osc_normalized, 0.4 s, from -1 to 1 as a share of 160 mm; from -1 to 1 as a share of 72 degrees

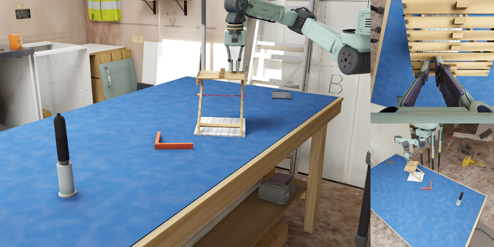R 658 135 223, 0 -1 -100, 89 46 0, 12. Base. Camera -122 1554 529, 56 -77 -32, -81 -58 -1

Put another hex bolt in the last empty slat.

[0.000, 0.000, 0.000, -0.003, -0.006, 0.000, 1.00, 0.000, 0.000, 0.000]
